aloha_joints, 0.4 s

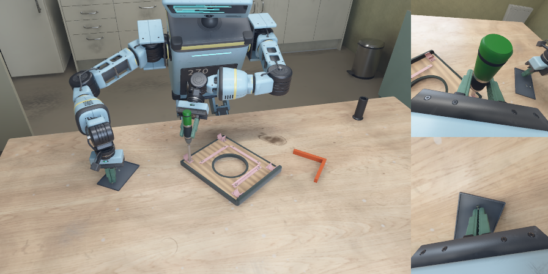R joints 96 61 -72 83 79 -85 -154, 544 -455 16, 1 0 -100, -11 -99 0, 2. L joints 114 -1 -91 102 -153 80 -97, 521 -161 165, 76 -35 -55, -42 -91 -1, 31. Torso joints 354. Base. Camera 1480 -264 876, -79 14 -60, 18 98 -1
[1.983, -0.014, -1.597, 1.781, -2.674, 1.401, -1.692, 0.28, 1.679, 1.072, -1.255, 1.442, 1.377, -1.479, -2.686, 0.01, 0.354, 0.000, 0.000, 0.000]

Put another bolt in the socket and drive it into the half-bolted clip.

[1.981, -0.015, -1.599, 1.776, -2.677, 1.396, -1.693, 0.00, 1.679, 1.072, -1.255, 1.442, 1.376, -1.479, -2.686, 0.00, 0.354, 0.000, 0.000, 0.000]
